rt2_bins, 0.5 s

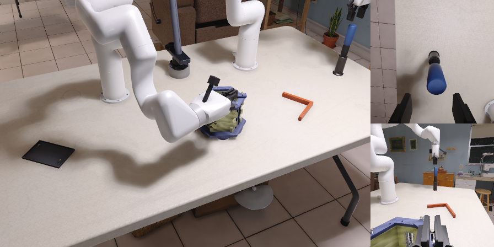R 509 -36 951, -30 95 3, 95 30 1, 6. L 305 697 1045, 0 0 -100, 10 -99 0, 56. Camera 1307 -566 1572, -72 33 -62, 42 91 0

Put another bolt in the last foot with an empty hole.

0 129 129 120 128 129 129 255 128 128 128 128 128 128 96
